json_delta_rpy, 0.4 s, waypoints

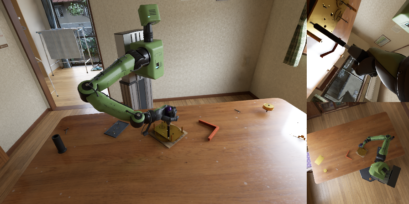R 451 -258 952, 92 40 -5, -40 91 -4, 0, tips 35 63 103, 20 36 70, 5 35 69, -9 32 63. Base. Camera 784 -853 1440, -56 66 -51, 78 62 -6

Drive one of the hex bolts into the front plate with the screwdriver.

{"arm": {"position": {"x": 0.5, "y": 1.0, "z": -2.3}, "rotation": {"roll": -0.2, "pitch": 0.3, "yaw": 0.0}, "thumb": {"thumb_x": -1.0, "thumb_y": 2.5, "thumb_z": -1.4}, "index": {"index_x": 1.0, "index_y": 10.0, "index_z": -14.0}, "middle": {"middle_x": 0.4, "middle_y": 8.1, "middle_z": -11.5}, "ring": {"ring_x": -2.0, "ring_y": 11.0, "ring_z": -9.0}}}
